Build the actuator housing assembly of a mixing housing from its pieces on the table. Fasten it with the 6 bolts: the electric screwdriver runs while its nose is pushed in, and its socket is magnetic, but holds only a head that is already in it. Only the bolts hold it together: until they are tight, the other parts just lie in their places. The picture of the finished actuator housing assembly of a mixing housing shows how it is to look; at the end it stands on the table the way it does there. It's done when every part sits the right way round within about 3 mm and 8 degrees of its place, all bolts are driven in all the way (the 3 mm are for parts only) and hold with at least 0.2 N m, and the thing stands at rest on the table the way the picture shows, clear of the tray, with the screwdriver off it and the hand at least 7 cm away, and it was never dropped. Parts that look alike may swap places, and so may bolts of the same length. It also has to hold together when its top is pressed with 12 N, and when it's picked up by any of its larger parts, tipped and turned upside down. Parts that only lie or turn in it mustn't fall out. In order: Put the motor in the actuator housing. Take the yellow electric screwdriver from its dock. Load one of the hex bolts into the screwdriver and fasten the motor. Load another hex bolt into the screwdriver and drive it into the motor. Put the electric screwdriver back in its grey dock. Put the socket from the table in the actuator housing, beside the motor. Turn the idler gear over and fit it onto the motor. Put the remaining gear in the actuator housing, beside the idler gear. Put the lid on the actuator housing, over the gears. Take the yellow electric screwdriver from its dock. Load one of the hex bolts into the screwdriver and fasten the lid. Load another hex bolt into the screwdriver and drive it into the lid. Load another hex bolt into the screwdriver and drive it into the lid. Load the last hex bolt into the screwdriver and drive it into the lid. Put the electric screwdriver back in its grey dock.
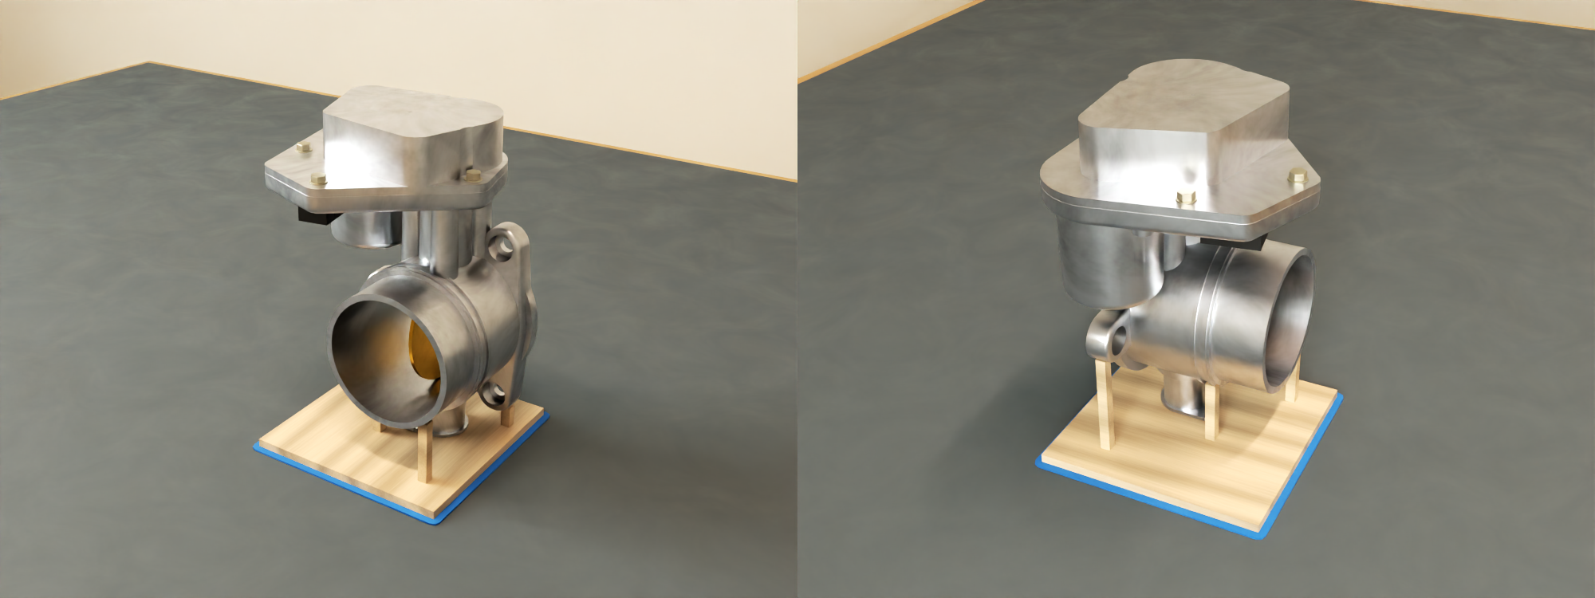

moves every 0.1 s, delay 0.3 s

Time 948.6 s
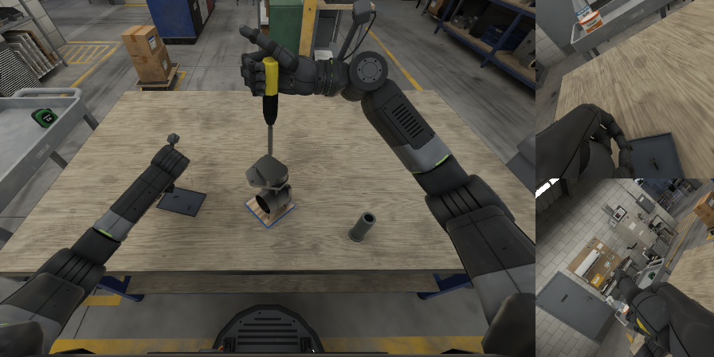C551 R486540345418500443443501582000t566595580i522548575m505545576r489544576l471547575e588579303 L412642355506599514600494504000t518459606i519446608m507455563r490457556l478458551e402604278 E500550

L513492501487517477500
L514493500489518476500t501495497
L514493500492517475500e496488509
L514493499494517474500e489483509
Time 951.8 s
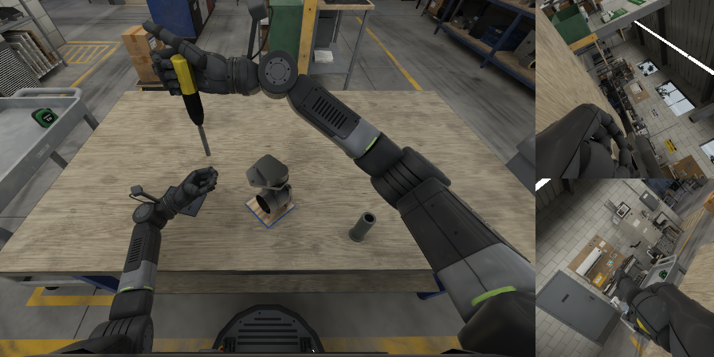C551 R447537341418500443443500582000t566595580i522548575m505545576r489544576l471547575e563572313 L462617350596474492492500400000t519459606i519446607m507455563r490457556l478458551e429625253 E500550

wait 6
L501499499501500500500i501503499
Lt501495496
Lt501494496i501504499
hold
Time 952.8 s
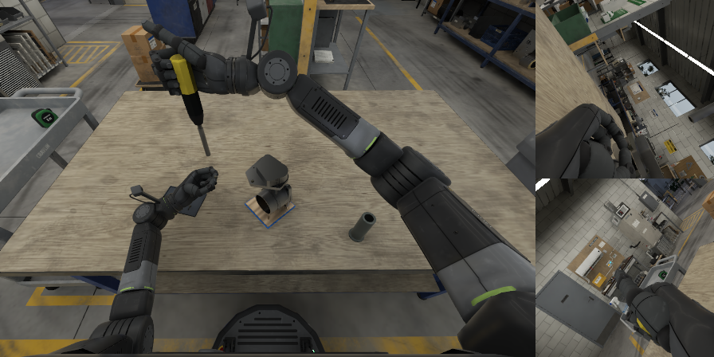C551 R447537341418500443443500582000t566595580i522548575m505545576r489544576l471547575e563572313 L462617350596473492491500400000t519459606i519446607m507455563r490457556l478458551e429625253 E500550

hold
Li500504498
hold
hold
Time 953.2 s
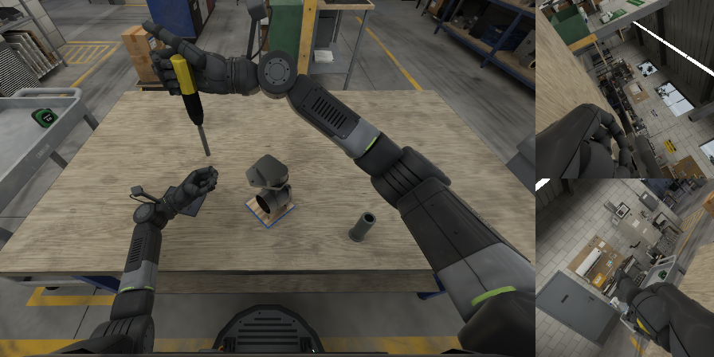C551 R447537341418500443443500582000t566595580i522548575m505545576r489544576l471547575e563572313 L462617350596473492492501400000t519459606i520446608m507455563r490457556l478458551e429625253 E500550

hold
hold
hold
hold
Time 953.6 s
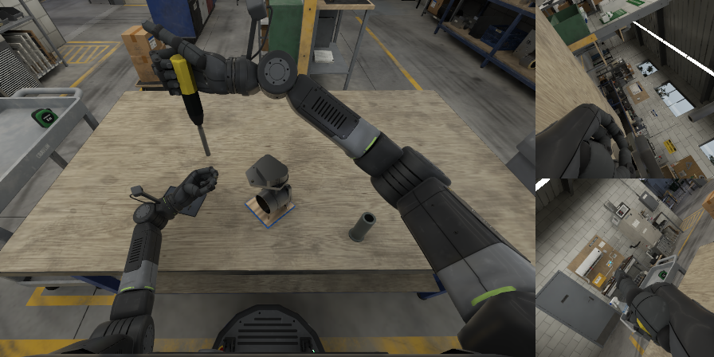C551 R447537341418500443443500582000t566595580i522548575m505545576r489544576l471547575e563572313 L462617350596473492491501400000t519459606i519446608m507455563r490457556l478458551e429625253 E500550

hold
hold
hold
hold
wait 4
